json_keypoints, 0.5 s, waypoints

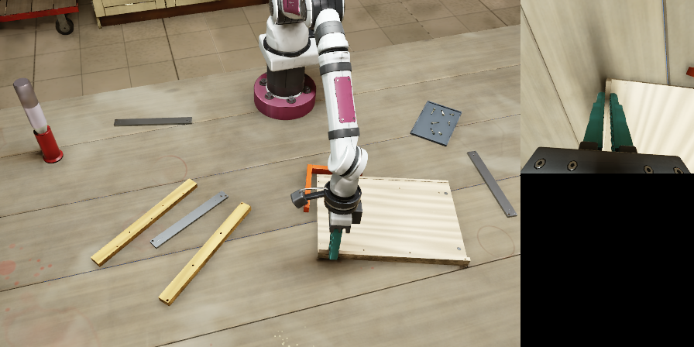R 517 -53 784, 10 -3 -99, -94 32 -11, 8. Camera 1045 -352 1668, -65 18 -74, 26 97 0
{"arm": {"points": [505.0, -49.2, 903.2, 530.5, -57.8, 785.5, 504.4, -48.8, 782.4]}}

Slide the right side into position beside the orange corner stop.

{"arm": {"points": [498.1, -59.4, 902.6, 519.7, -67.5, 784.5, 501.3, -60.1, 782.3]}}
